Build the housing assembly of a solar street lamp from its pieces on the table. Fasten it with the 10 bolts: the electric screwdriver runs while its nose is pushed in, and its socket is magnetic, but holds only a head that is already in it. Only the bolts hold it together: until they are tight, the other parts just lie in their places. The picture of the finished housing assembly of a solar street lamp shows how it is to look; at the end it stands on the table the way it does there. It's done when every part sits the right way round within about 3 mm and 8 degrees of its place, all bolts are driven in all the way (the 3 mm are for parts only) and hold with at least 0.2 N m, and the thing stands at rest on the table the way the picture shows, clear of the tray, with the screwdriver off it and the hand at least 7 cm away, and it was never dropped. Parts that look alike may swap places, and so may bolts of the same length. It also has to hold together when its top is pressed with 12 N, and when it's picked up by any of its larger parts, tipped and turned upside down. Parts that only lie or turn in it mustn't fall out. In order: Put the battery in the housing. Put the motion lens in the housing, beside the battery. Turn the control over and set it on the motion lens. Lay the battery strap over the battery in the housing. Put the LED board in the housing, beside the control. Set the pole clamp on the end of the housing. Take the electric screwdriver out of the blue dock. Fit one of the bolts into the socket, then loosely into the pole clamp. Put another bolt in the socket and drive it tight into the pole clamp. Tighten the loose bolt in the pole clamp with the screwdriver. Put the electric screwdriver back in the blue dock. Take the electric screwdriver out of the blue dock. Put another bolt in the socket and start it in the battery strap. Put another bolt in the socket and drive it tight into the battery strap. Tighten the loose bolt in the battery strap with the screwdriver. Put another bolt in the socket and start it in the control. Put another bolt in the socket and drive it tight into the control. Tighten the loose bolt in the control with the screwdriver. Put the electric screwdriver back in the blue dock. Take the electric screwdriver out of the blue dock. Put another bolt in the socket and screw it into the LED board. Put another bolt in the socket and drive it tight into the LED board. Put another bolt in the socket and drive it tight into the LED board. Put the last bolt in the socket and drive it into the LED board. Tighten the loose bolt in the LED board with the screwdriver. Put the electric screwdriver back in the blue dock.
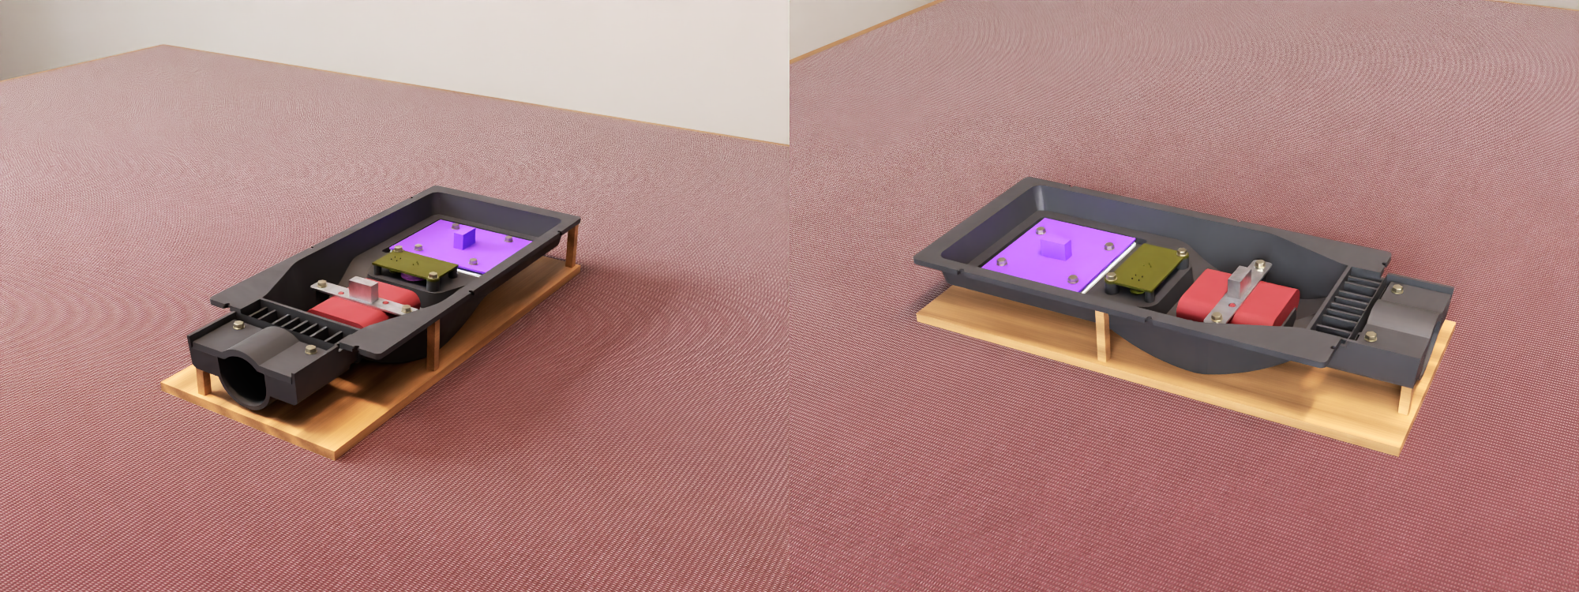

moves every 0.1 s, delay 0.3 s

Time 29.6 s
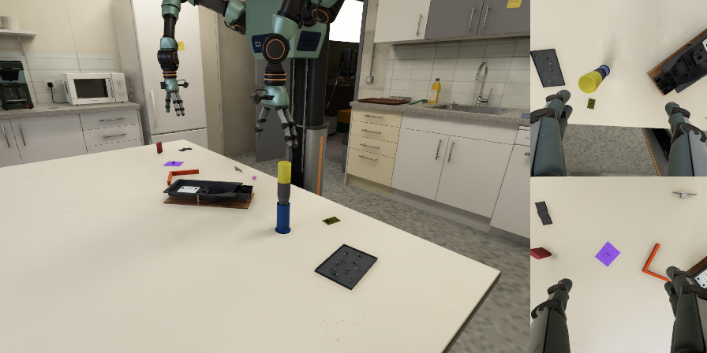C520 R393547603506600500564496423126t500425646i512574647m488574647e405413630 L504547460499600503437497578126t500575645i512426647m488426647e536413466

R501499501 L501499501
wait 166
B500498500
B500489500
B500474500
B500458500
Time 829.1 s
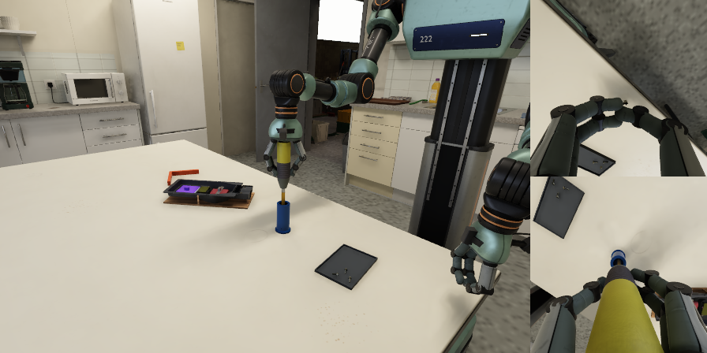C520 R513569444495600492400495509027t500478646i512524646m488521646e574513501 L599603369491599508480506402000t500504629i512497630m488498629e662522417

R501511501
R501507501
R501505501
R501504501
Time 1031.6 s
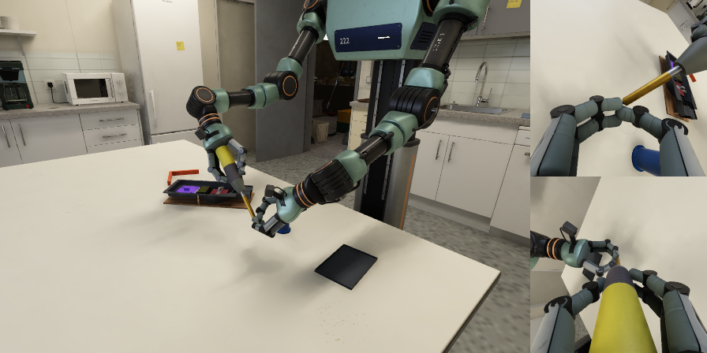C520 R479565432537575445416553515028t500476646i512521646m488521646e514512517 L491591419430562536503452588000t500504629i512496631m488497630e593521441

R502498500512520486500
R502498500512520486500
R502498501511520487500
R502499501511521487500
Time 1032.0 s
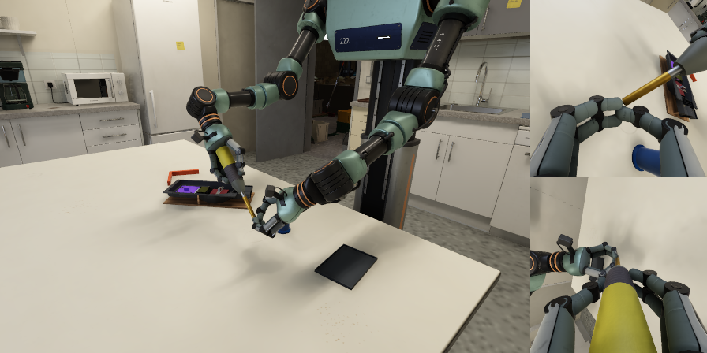C520 R479566432537576446430561537028t500476646i512521646m488521646e514512517 L492591419430562536503452588000t500504629i512496631m488497630e593521441

R502499501511521486500
R502498501511520486500
R502498501512520486500
R502498501512519486500
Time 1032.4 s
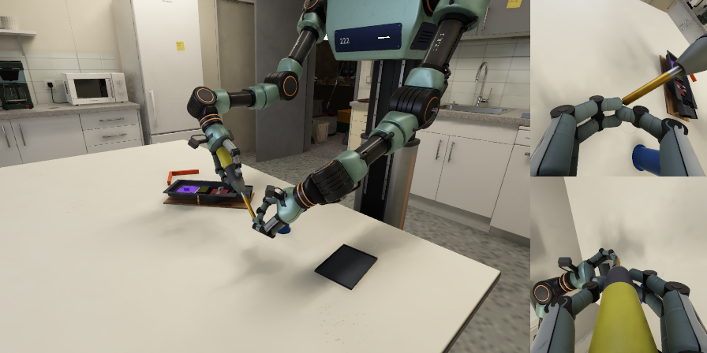C520 R478566432537577448453564561028t500476645i512521646m488521646e514512517 L492591419430562536503452588000t500504629i512496631m488497630e593521441

R502497501511518487500
R502498501507513491500
R502498501503506496500
R501498501498496503500
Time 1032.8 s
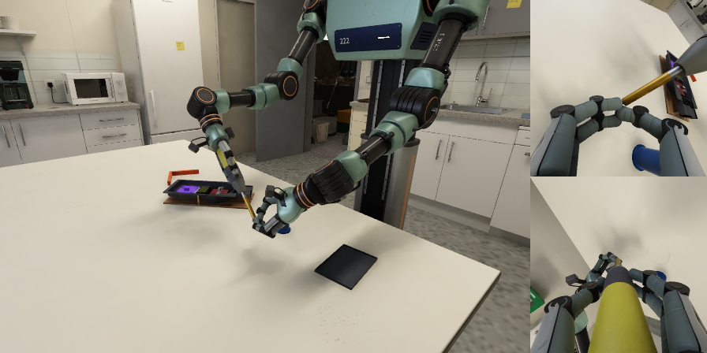C520 R478566433538578450490558581028t500476646i512521646m488521646e514512517 L492591419430562537503452588000t500504629i512496631m488497630e593521441

R501498501493488509500
R501498501489481513500 Lt500495497
R501499501488479515500
R500499501488478515500 Lt500496497
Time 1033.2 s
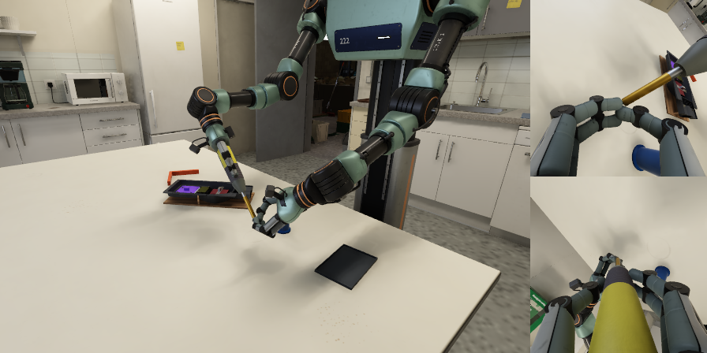C520 R478566433538578450495556583028t500476646i512521646m488521646e514512518 L492591419430562537503452588000t500504629i512496631m488497630e593521441

R500498501488479515500 Li500503498m500502499
R501498501492486510500 Lt500497498
hold
R501498501499499501500
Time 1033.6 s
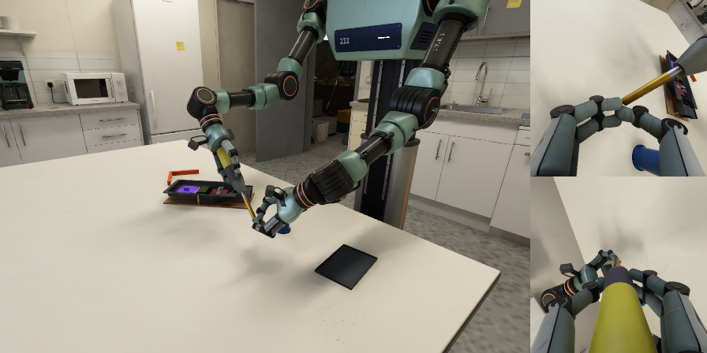C520 R478566432537577448460564566028t500476645i512521646m488521646e514512517 L492591419430562536503452588000t500504629i512496631m488497630e593521441

hold
hold
hold
hold
hold
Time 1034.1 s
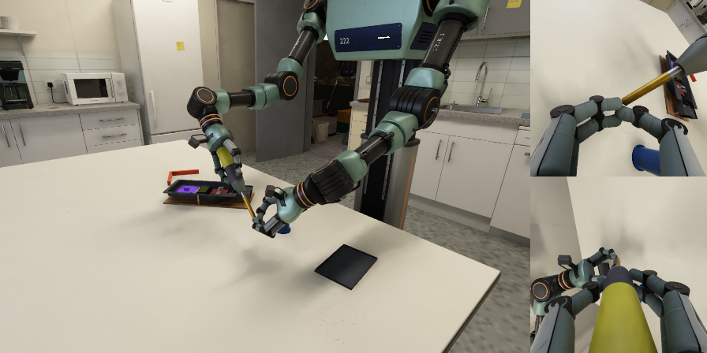C520 R478566432537577447450564558028t500476646i512521646m488521646e514512517 L492591419430562536503452588000t500504629i512496631m488497630e593521441

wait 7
L501499501m500502499
Lt500501499i500500499m500499500
Lt500505500i500495500m500495501
Lt500507500i500493500m500493500
Lt500507500
Lt500505500i500496500
Lt500502500i500499500
hold
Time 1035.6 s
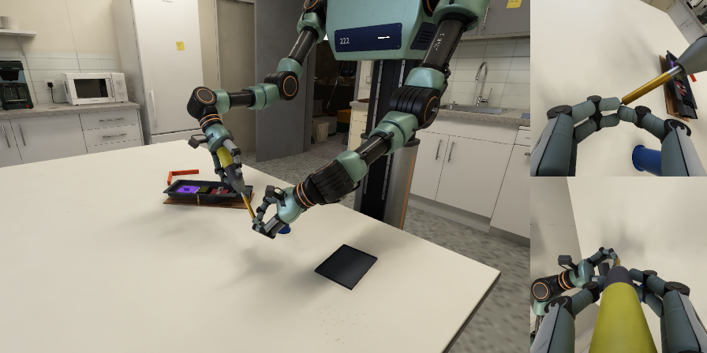C520 R478566432537577447450564559028t500476646i512521646m488521646e514512517 L492591419430562537503452588000t500508629i512492631m488493630e593521441

L501499501t500499500
L501500500
L502501499
L502502498
L503502498
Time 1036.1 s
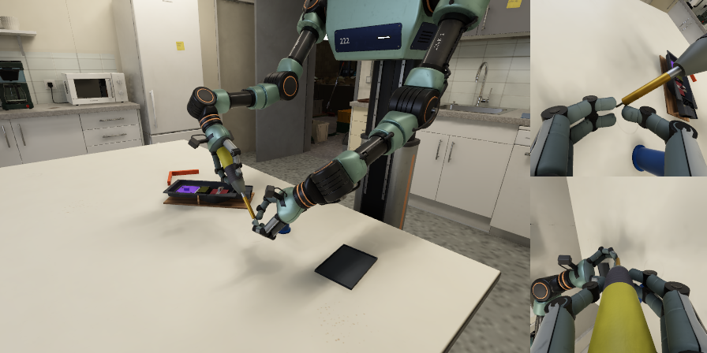C520 R478566432537577447450564559028t500476646i512521646m488521646e514512517 L492591419430562537503452588005t500512629i512489631m488490630e593521441

L503502498
L504503498
L504503498
L504502499
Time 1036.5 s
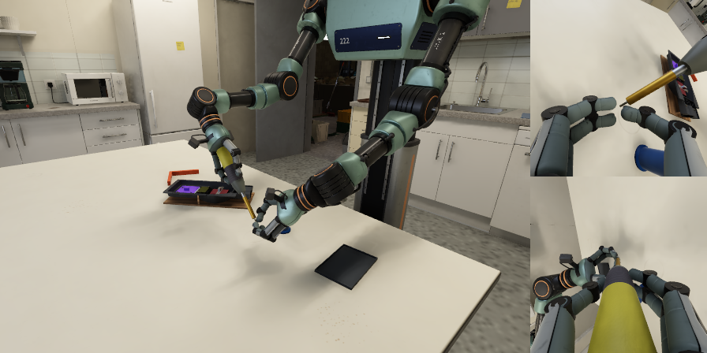C520 R478566432537577447450564559028t500476646i512521646m488521646e514512517 L492592418430562537503452588005t500512629i512489631m488490630e593520440

hold
hold
hold
hold
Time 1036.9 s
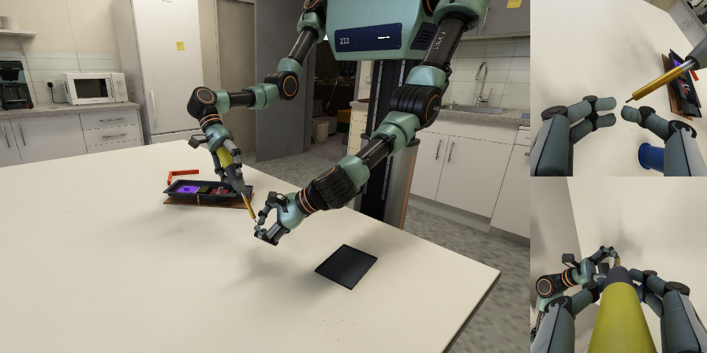C520 R478566432537577447450564559028t500476646i512521646m488521646e514512517 L493594417430562536503452588005t500512629i512489631m488490630e592520438

hold
hold
hold
hold
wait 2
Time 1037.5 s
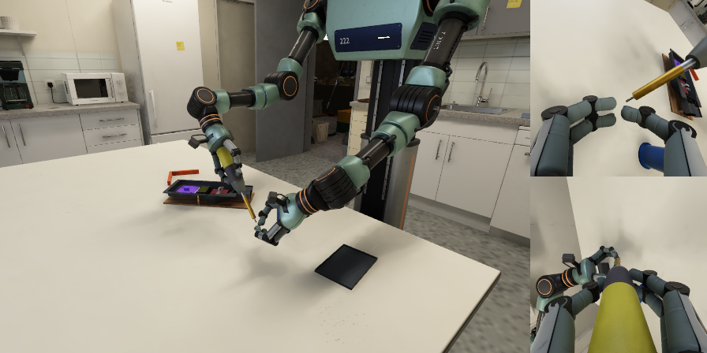C520 R478566432537577447450564559028t500476646i512521646m488521646e514512517 L493594417430562536503452588005t500512629i512489631m488490630e593520438

hold
hold
hold
hold
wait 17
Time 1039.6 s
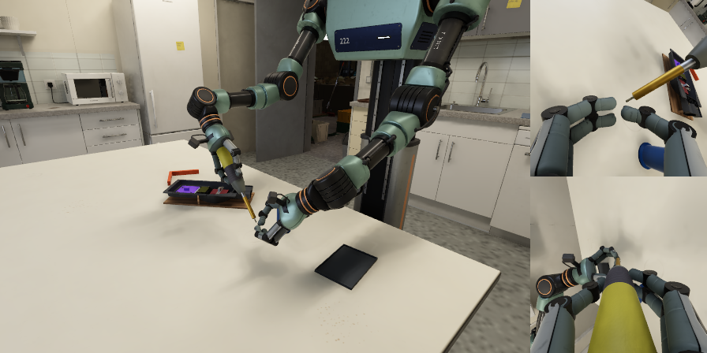C520 R478566432537577447450564559028t500476646i512521646m488521646e514512517 L493594417430562536503452588005t500512629i512489631m488490630e593520438

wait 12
R500497502 L502498500
R495497511501498503500 L509492497
R488497522503496506500 L518486494500500499500
R481498534505495510500 L528487492497503495500
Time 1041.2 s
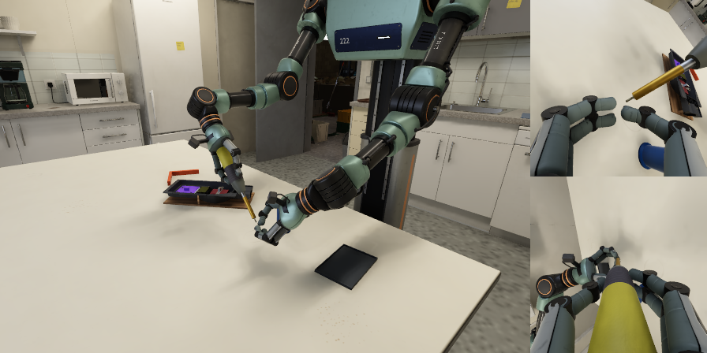C520 R478566432537577447450564559028t500476646i512521646m488521646e514512517 L493594417430562536503452588005t500512629i512489631m488490630e593520438

R477497542506494512500 L536493490495506490500
R474496547507492513500 L540499488493506487500
R472496548508492512500 L540503488492505485500
R471497549508492512500 L541503487492505483500
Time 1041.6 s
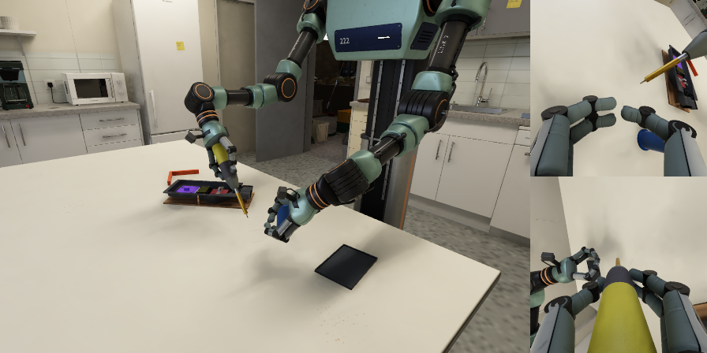C520 R473566442532582453441556559028t500476646i512521646m488521646e513513521 L501590414434566537504454589005t500512629i512489631m488490630e599523440

R472497549508492512500 L540501486492504483500
R473497549508491512500 L541499483492502483500
R473496548509491512500t500523491 L542499482491500483500
R474497547510491511500 L542496481491499483500
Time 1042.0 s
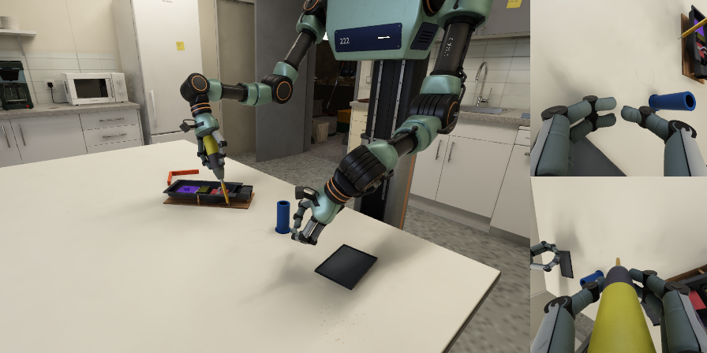C520 R461566462521591465427538556028t500476646i512521646m488521646e510515530 L518592409453582533502464593005t500512629i512489631m488490630e606525440

R474497546509491511500 L541493482491498483500
R474497546509490510500 L541489483491497484500
R474497546510491510500 L540487483491496485500
R474496545510491510500 L536487485491495486500
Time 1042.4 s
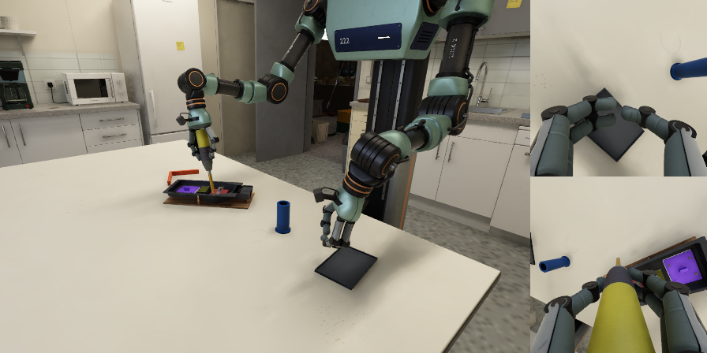C520 R449566482510597479415519550028t500476646i512521646m488521646e507516539 L536593401474594521495476597005t500512629i512489631m488490630e612526440

R476496543510491509500 L530489487492496488500
R483500533507494506500 L521492491495497492500
R489506523505496504500 L514494494497498494500
R496510510 L507496497498499497500
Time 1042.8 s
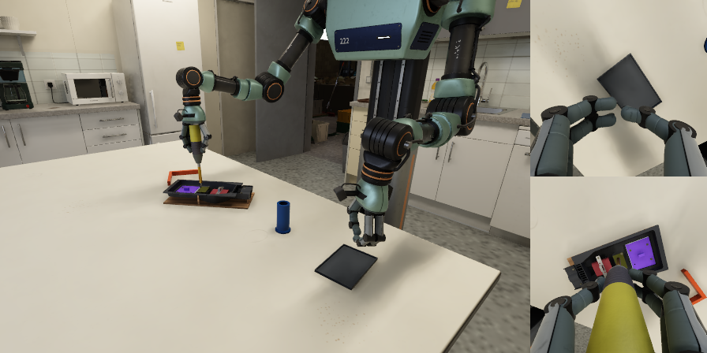C520 R438566501498600493408501539028t500476646i512521646m488521646e504515548 L551589393493599508485491598005t500512629i512489631m488490630e618527440

R500509503501499502500
R502505500
hold
hold
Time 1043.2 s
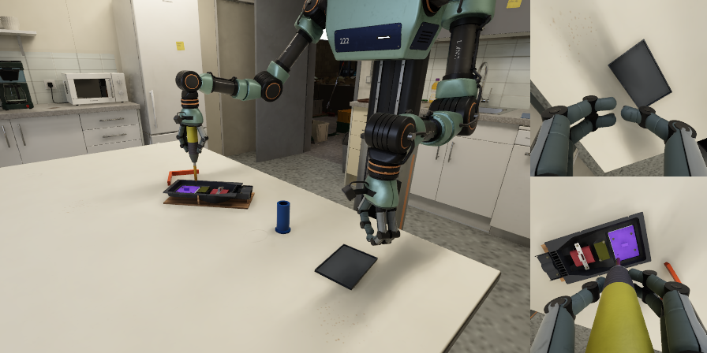C520 R434569510493600499406494534028t500476646i512521646m488521646e503514552 L556587391500600504483496598005t500512629i512489631m488490630e619527440

hold
hold
hold
hold
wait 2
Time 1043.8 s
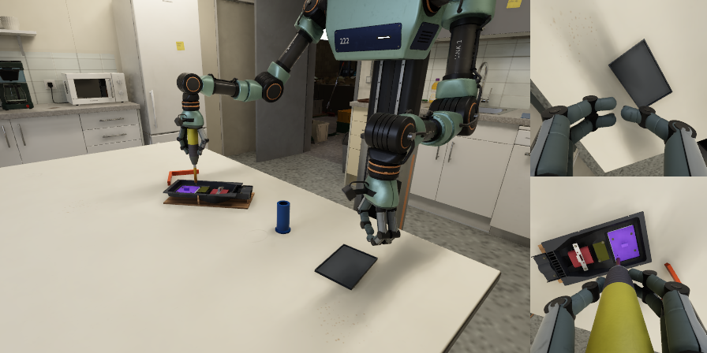C520 R434571510492600499406493534028t500476646i512521646m488521646e504515552 L556587391500600503483497598005t500512629i512489631m488490630e619527440

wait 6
R501498499
R501499498
R501500496
R501501497
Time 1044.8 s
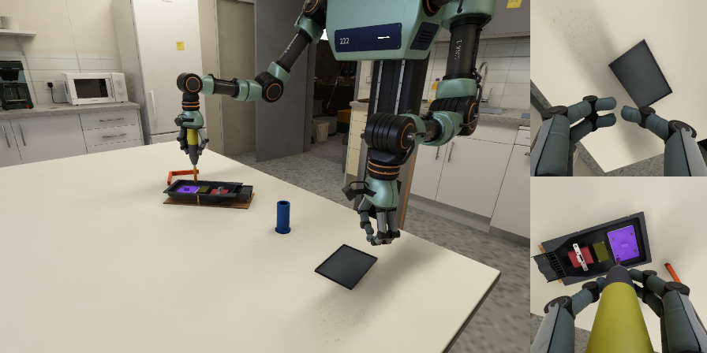C520 R434571510492600499406493534028t500476646i512521646m488521646e504515552 L556587390500600503483497598005t500512629i512489631m488490630e619527440

R501501498
R501501499
R501500500
R501500500
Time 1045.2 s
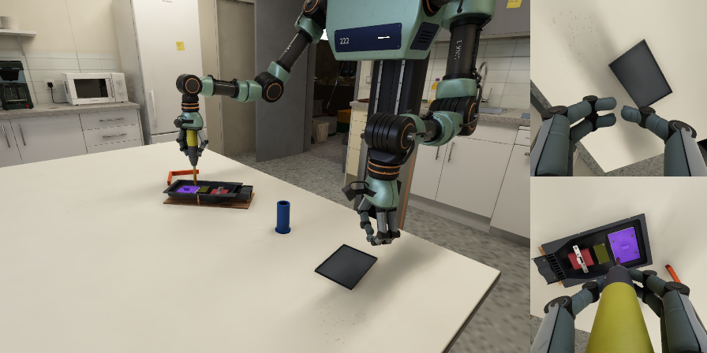C520 R434572509492600499406493534028t500476646i512521646m488521646e504515551 L556587390500600503483497598005t500512629i512489631m488490630e619527440

hold
R502499500
R502499501
R502499501
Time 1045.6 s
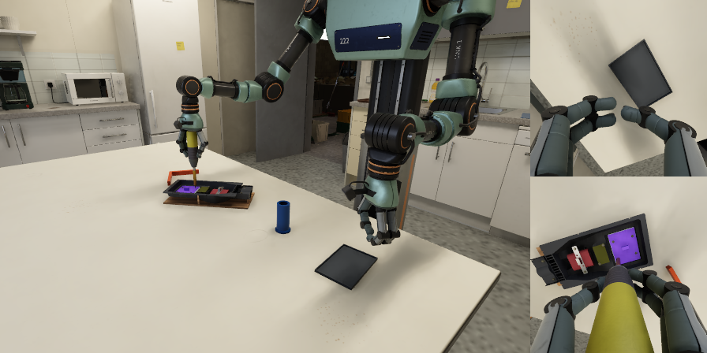C520 R433573508492600499406493534028t500476646i512521646m488521646e504515550 L556587390500600503483497598005t500512629i512489631m488490630e619527440

R501499501
R501499500
R501499500
R501499500
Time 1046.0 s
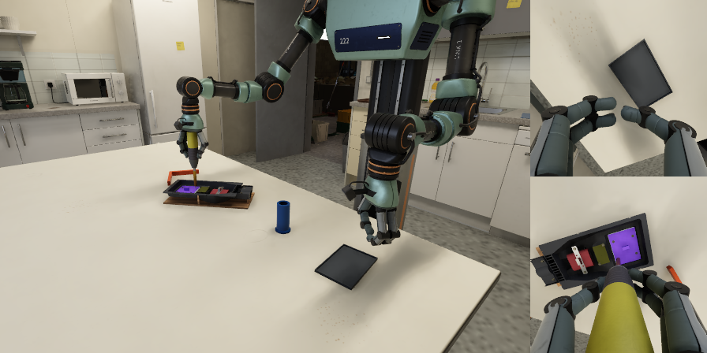C520 R434574508492600499406493534028t500476646i512521646m488521646e504515550 L556587390500600503483497598005t500512629i512489631m488490630e619527440

R501499501
R501499501
R501499501
R502500500
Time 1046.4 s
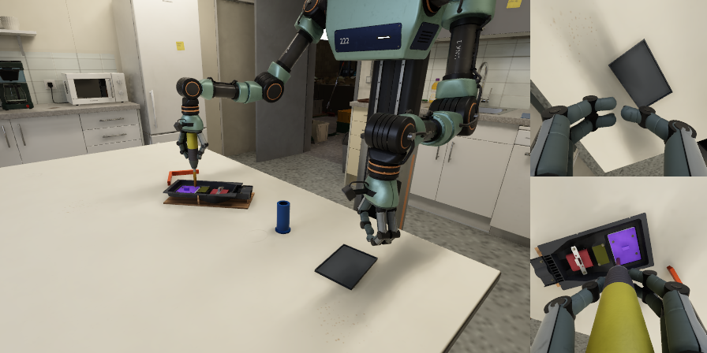C520 R433574508492600499406493534028t500476646i512521646m488521646e504515550 L556587390500600503483497598005t500512629i512489631m488490630e619527440

R501500500
R501500500
R501500501
R501501501
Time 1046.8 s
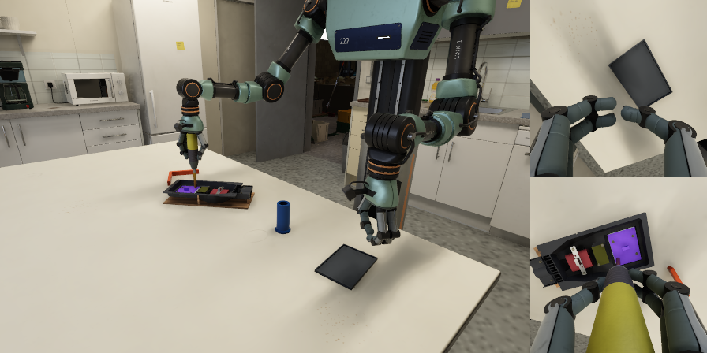C520 R434575508492600499406493534028t500476646i512521646m488521646e504515550 L556587390500600503483497598005t500512629i512489631m488490630e619527440

R501498501
hold
Rm500483494
hold
hold
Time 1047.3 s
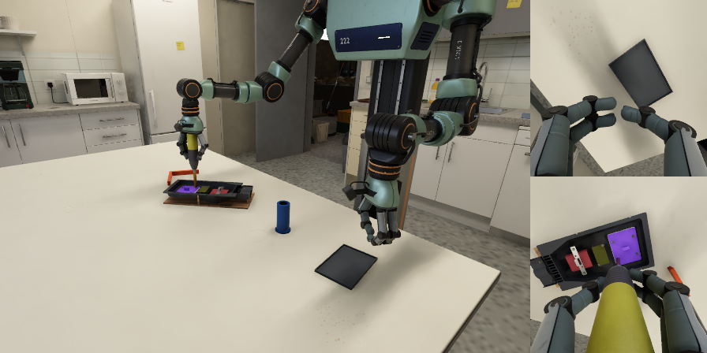C520 R434575509492600499406493534028t500476646i512521646m488521646e504515550 L557587390500600503483497598005t500512629i512489631m488490630e619527440

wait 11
R501501501
R501503501
R501504501
hold
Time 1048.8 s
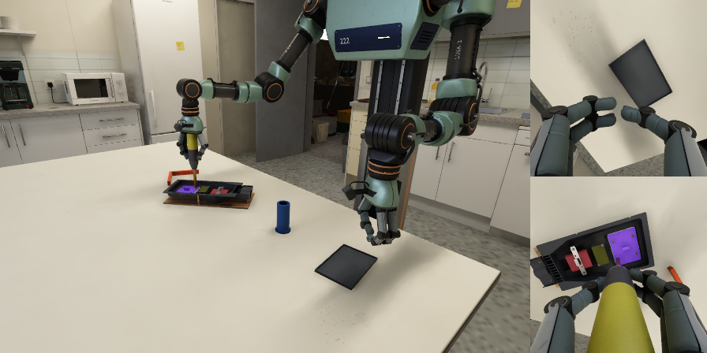C520 R433575509492600499406493534028t500476646i512521646m488521646e504515550 L556587390500600503483497598005t500512629i512489631m488490630e619527440

hold
R501503501
hold
R502503501
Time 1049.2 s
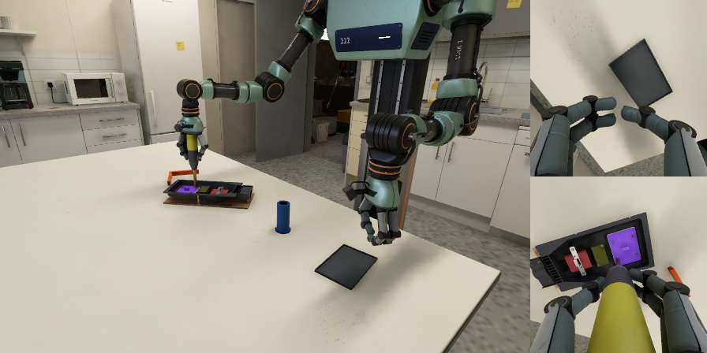C520 R433576509492600499406493534028t500476646i512521646m488521646e504515550 L557587390500600503483497598005t500512629i512489631m488490630e619527440

hold
hold
R501503501
hold
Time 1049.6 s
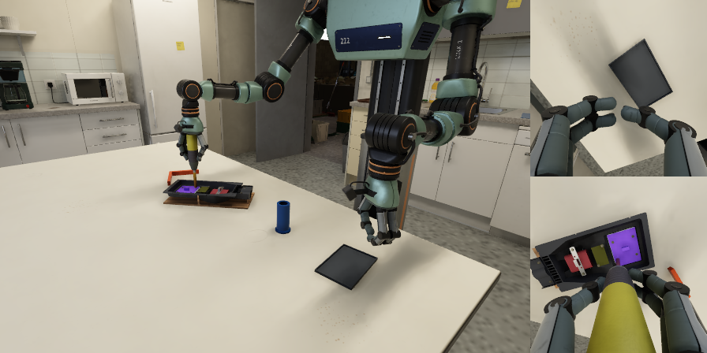C520 R433576508492600499406493534028t500476646i512521646m488521646e504515549 L557587390500600503483497598005t500512629i512489631m488490630e619527440

R501503501
hold
hold
hold
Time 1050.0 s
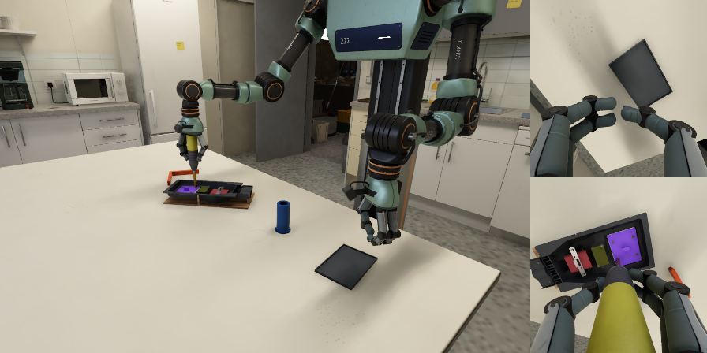C520 R433576508492600499406493534028t500476646i512521646m488521646e504515549 L557587390500600503483497598005t500512629i512489631m488490630e619527440

R501503501
hold
R502503502i500479492
R502503502
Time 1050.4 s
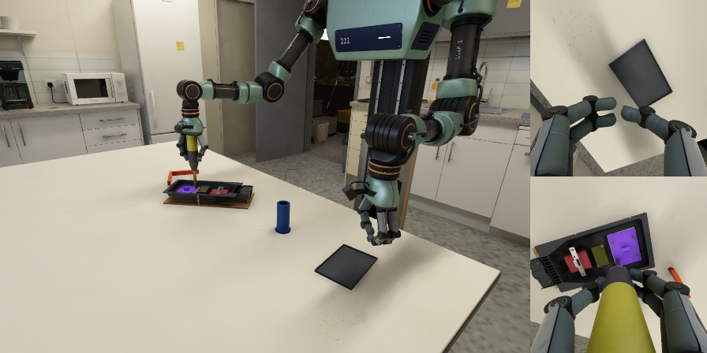C520 R433576508492600499406493534028t500476646i512521646m488521646e504515549 L557587390500600503483497598005t500512629i512489631m488490630e619527440

hold
R501503501
R501504501
hold
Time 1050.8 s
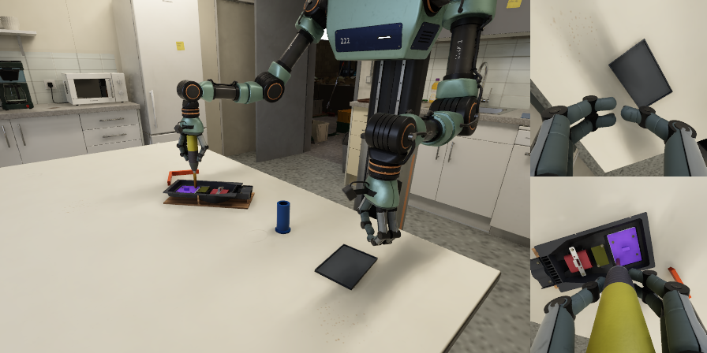C520 R433577508492600499406493534028t500476646i512521646m488521646e504515549 L557587390500600503483497598005t500512629i512489631m488490630e619527440

hold
hold
hold
hold
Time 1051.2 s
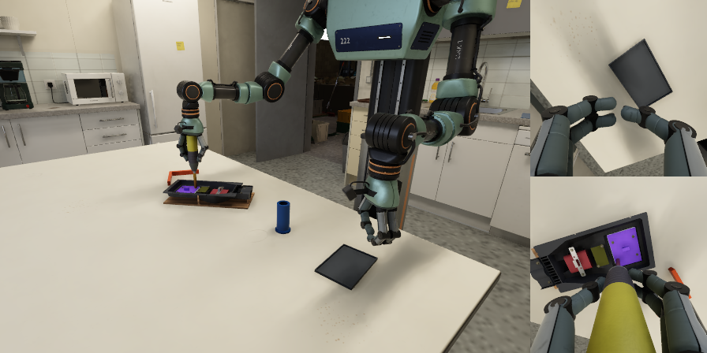C520 R433577508492600499406493534028t500476646i512521646m488521646e504515549 L557587390500600503483497598005t500512629i512489631m488490630e619527440

hold
hold
hold
hold
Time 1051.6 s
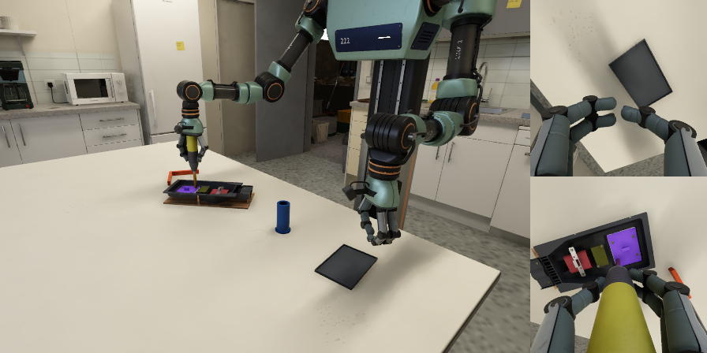C520 R433577508492600499406493534028t500476646i512521646m488521646e504515549 L557587390500600503483497598005t500512629i512489631m488490630e619527440

R502503501
hold
R501503501
Rt500524491
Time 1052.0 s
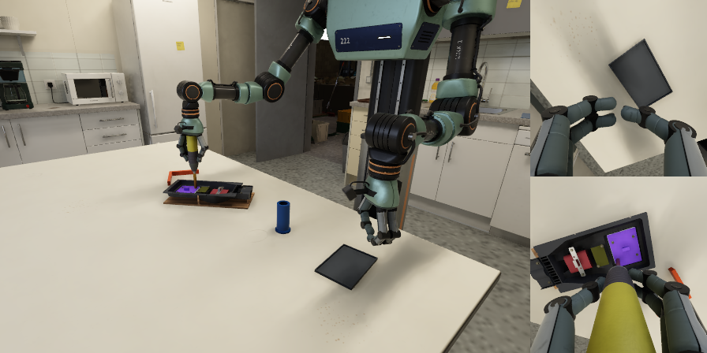C520 R433577508492600499406493534028t500476646i512521646m488521646e504515549 L557587390500600503483497598005t500512629i512489631m488490630e619527440

hold
hold
hold
hold
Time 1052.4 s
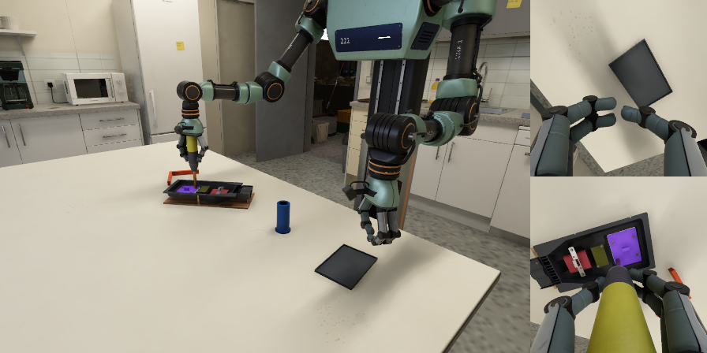C520 R433577508492600499406493533028t500476646i512521646m488521646e504515549 L557587390500600503483497598005t500512629i512489631m488490630e619527440

hold
hold
hold
hold
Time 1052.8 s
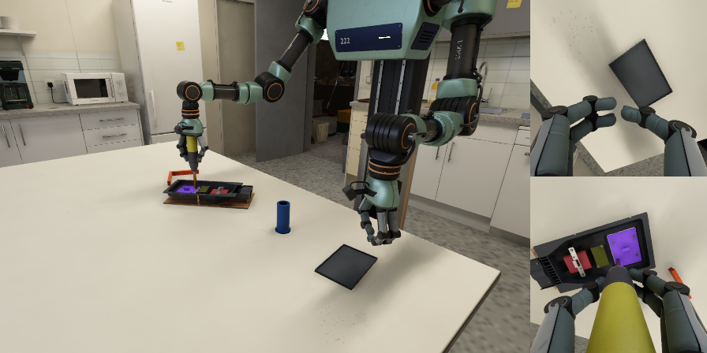C520 R433577508492600499406493534028t500476646i512521646m488521646e504515549 L557587390500600503483497598005t500512629i512489631m488490630e619527440

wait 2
R504501501501500501500
R507500500502500503500
R512500498503500508500
R516502496504500512500
R520504494506500515500
R522505494507500516500
R521506494506500516500
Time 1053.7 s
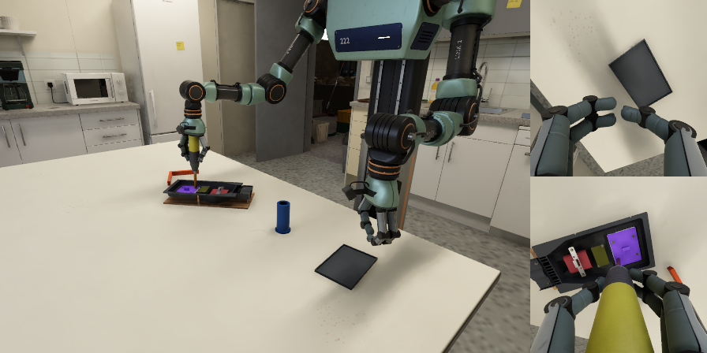C520 R435577508487599501407487534028t500476646i512521646m488521646e507517550 L556587390500600503483497598005t500512629i512489631m488490630e619527440

R518506495505500515500
R513504497504500511500
R509501498503500507500
R503496500502500504500i500480492m500484494
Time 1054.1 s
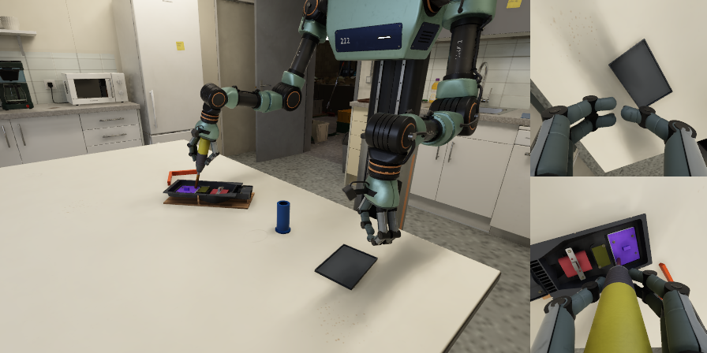C520 R442578505466594509412465532028t500476646i512521646m488521646e523525548 L557587390500600503483497598005t500512629i512489631m488490630e619527440

R501492500
Rt500525490
hold
hold
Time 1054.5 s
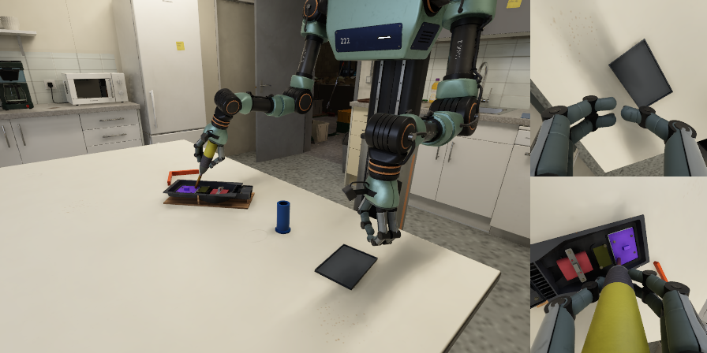C520 R445579504456589514417454530028t500475646i512520646m488520646e532527545 L557587390500600503483497598005t500512629i512489631m488490630e619527440

hold
hold
hold
hold
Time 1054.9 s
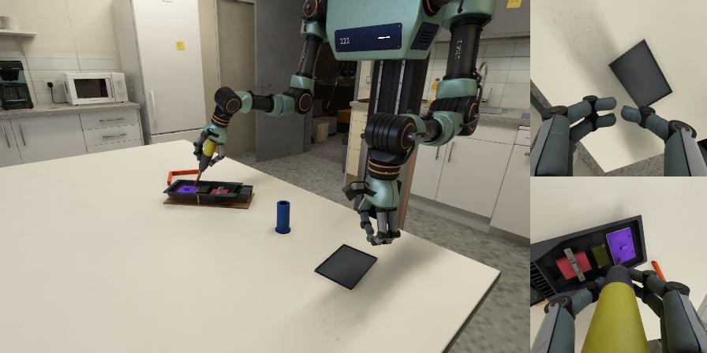C520 R445577504455588514417453530028t500475646i512520646m488520646e532527545 L556587390500600503483497598005t500512629i512489631m488490630e619527440

Rm500484495
hold
hold
hold
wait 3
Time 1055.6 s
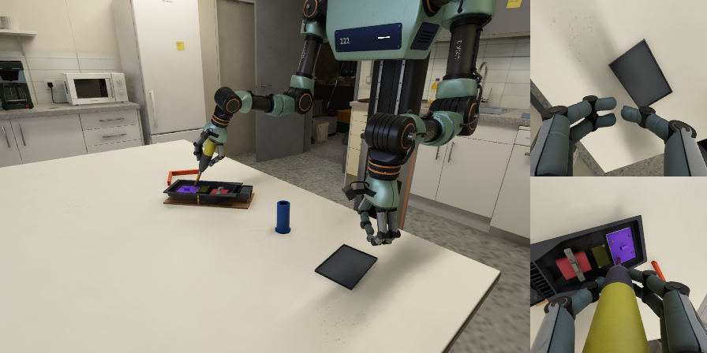C520 R445577504455588514417453530028t500475646i512520646m488520646e532527545 L556587390500600503483497598005t500512629i512489631m488490630e619527440

hold
hold
hold
hold
hold
hold
hold
hold
hold
hold
hold
Ri500480493
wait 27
Rt500525489
hold
hold
hold
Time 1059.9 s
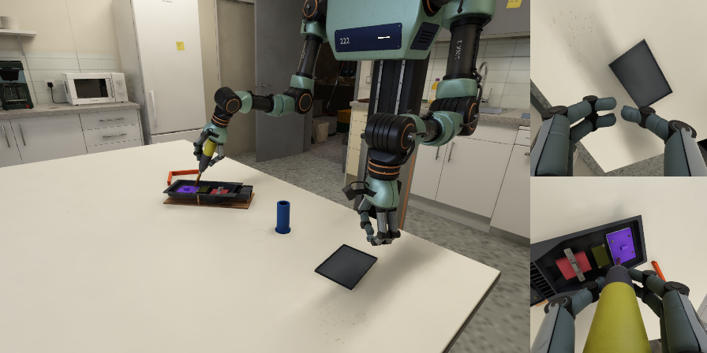C520 R445577504455588514417453530028t500475646i512521646m488521646e532527545 L557587390500600503483497598005t500512629i512489631m488490630e619527440

hold
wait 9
R498492502499500497500
R494483503497500494500
R489474504495502490500
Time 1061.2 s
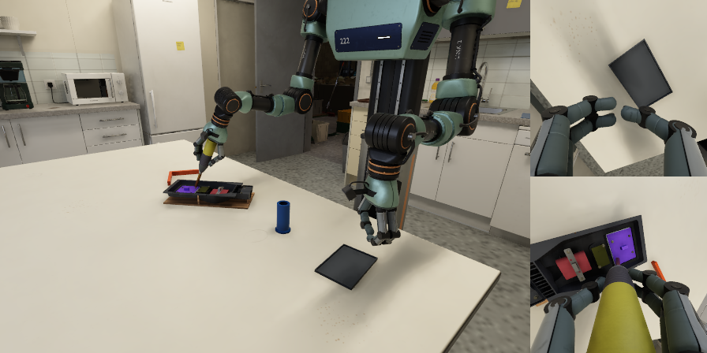C520 R445577504455588514417453530028t500476646i512521646m488521646e532527545 L557587390500600503483497598005t500512629i512489631m488490630e619527440

R487471504494503487500t500524490
R486475501493507487500
R489485498492512490500
R491492494493515492500
